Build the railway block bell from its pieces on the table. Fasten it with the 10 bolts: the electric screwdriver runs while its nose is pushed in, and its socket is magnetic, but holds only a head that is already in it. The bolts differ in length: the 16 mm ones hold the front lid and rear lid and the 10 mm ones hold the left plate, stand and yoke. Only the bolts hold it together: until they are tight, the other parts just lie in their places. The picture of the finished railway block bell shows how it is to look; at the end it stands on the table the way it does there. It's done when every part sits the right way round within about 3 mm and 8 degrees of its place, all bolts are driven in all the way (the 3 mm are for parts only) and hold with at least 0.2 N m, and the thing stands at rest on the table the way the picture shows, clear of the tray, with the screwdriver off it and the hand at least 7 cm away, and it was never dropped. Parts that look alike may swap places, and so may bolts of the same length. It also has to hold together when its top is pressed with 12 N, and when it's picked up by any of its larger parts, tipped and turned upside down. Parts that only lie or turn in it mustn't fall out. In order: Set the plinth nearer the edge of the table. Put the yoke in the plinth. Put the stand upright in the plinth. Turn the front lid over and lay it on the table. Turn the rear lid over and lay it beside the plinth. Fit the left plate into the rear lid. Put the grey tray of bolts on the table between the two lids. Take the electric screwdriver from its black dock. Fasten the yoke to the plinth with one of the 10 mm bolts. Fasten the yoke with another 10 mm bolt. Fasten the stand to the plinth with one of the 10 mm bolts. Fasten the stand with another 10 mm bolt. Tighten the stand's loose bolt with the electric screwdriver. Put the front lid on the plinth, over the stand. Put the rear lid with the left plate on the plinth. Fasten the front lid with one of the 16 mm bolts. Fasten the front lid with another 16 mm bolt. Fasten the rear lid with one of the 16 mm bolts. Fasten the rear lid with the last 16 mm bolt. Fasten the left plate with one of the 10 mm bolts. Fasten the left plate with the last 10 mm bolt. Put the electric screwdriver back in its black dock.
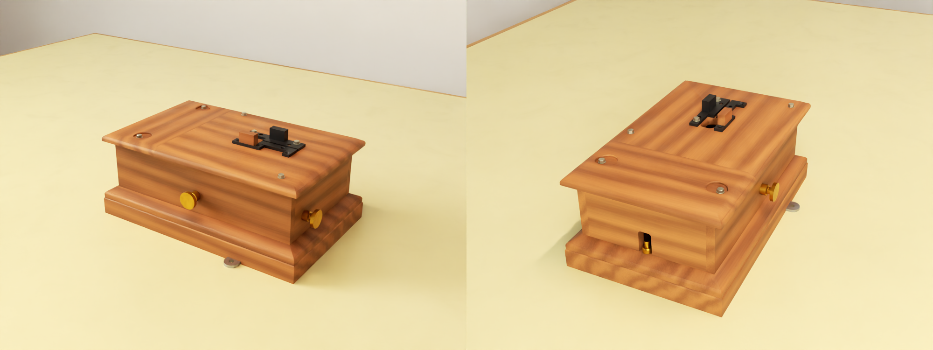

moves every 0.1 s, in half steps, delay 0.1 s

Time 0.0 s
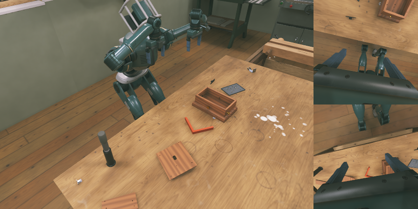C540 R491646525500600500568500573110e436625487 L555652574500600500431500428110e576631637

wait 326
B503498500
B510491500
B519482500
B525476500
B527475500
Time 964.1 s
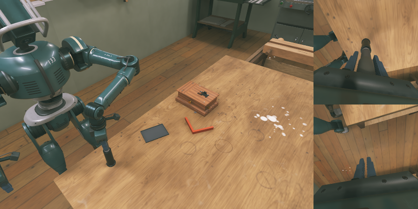C540 R349680343501600500572499431009e274631349 L428690400499600500528501404050e460622467

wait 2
L499502502
L499496502
L500486500
L501474498
L500462500
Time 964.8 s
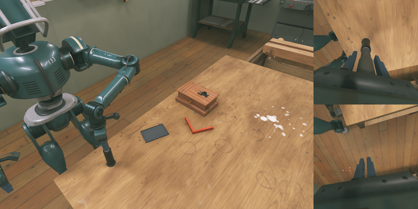C540 R349680343501600500572499431009e274632349 L428688400499600500528500404050e460622467

L500448500
L500434500
L500430500
L502432501
L500442500
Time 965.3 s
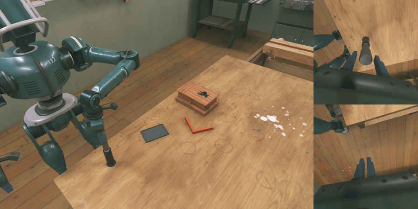C540 R349680343501600500572499431009e274631349 L428673400499600500528500404050e461615468

L500454500
L500470500
L501482498
L500492500
hold
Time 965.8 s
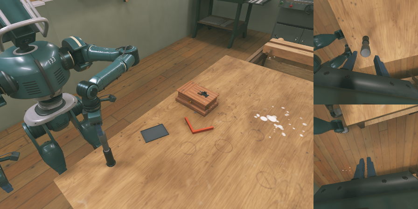C540 R349680343501600500572499431009e274631349 L428663400499600500528500404050e461610468

hold
hold
hold
hold
hold
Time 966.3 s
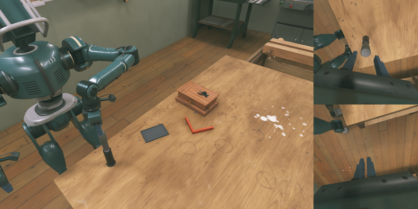C540 R349680343501600500572499431009e274631349 L428663400499600500528500404050e461610468

hold
hold
hold
hold
hold
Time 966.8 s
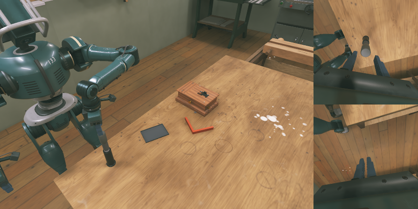C540 R349680343501600500572499431009e274631349 L428663400499600500528500404050e461610468

done
